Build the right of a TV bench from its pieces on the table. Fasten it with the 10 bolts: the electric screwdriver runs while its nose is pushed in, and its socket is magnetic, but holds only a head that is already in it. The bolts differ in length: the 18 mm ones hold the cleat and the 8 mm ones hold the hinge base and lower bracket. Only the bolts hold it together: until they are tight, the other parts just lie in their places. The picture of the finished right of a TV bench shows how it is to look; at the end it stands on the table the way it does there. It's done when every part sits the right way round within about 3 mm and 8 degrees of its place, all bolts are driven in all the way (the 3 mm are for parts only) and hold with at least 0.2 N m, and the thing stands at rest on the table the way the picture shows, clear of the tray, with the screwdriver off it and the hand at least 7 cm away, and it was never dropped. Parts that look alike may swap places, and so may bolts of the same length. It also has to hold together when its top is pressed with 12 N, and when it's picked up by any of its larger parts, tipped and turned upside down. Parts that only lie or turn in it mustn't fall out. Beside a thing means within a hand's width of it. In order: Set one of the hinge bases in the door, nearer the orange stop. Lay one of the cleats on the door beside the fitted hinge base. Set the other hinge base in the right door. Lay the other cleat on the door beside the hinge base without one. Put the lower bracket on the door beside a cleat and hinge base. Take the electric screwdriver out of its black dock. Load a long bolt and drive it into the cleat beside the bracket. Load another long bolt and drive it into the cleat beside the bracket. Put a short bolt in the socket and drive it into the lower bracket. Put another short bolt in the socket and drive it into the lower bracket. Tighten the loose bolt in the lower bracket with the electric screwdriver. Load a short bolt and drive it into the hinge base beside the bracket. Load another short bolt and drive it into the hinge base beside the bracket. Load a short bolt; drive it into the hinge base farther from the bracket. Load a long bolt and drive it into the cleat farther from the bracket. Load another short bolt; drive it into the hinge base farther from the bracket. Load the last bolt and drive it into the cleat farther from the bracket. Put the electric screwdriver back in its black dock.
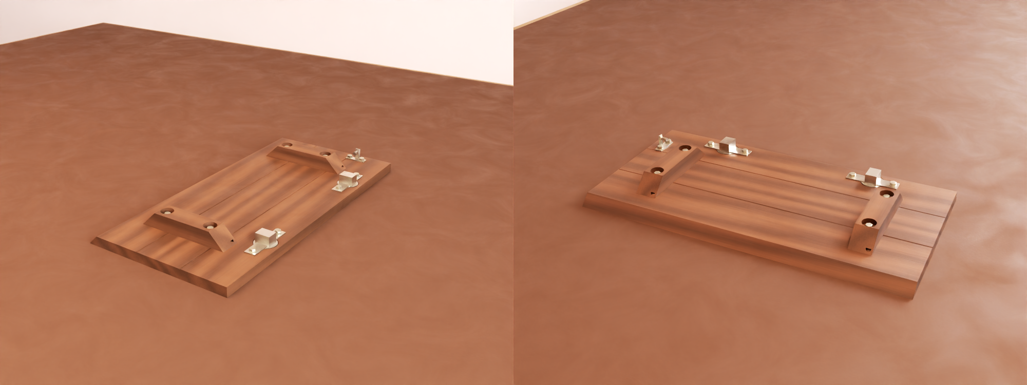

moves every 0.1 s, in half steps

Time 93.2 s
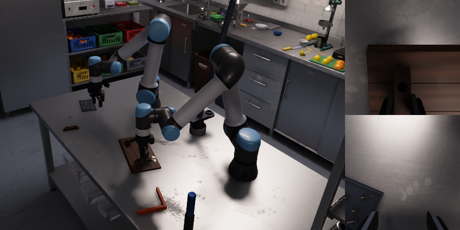C530 R399769740502600495574495433063 L483775607501600501465500594020

R475500597500460500500
R479500595499462502500
R482500595500462503500
R486500596502462501500
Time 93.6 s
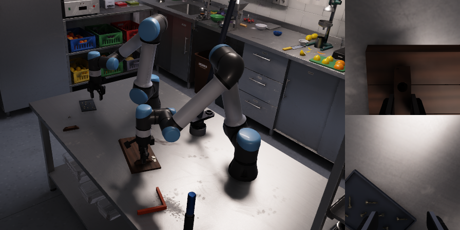C530 R395769759502600494589495455063 L483775606500600501465499594020

R489500596502462501500
R492500593500462503500
R494500593500460503500
R496500591500460500500
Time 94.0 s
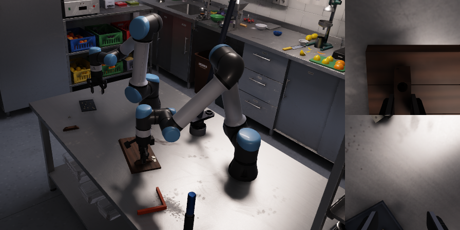C530 R392769782502600493599497487063 L483775606500600501465499594020

R497498590500462500500
R500500589500462503500
R501500585500462503500
R504500582499462502500
